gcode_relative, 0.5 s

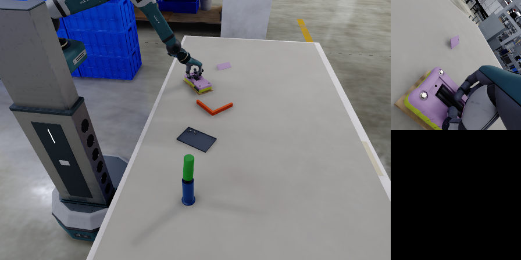R 371 -557 799, -8 -7 -99, 59 -81 1, 7, tips 18 30 107, 18 60 108, 6 45 63. Base. Camera -906 -740 1551, 74 11 -66, 14 -99 0

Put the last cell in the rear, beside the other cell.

G91 G1 X-20.0 Y-14.7 Z47.9 A-0.6 B1.2 C-0.6 S6.0
M100 (thumb) 0.0 1.6 -0.1
M100 (index) -0.5 0.9 0.0
M100 (middle) 0.0 -0.3 9.2
